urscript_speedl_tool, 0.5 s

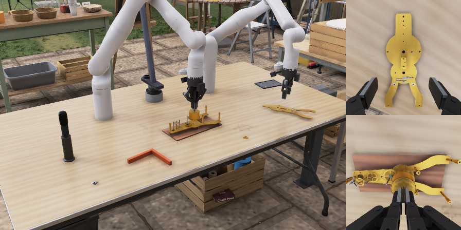R 97 750 1663, -1 100 0, 82 1 58, 4. L 591 787 1862, -2 100 -6, 49 7 87, 85. Camera 876, 0 44 90, 100 1 0

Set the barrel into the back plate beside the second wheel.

speedl(in_tool([-0.003, 0.014, 0.034, 0.29, 0.03, 0.00]), a=5) # right
rq_move(255) # right
speedl(in_tool([0.000, 0.000, 0.000, 0.00, 0.00, 0.00]), a=5) # left
rq_move(0) # left
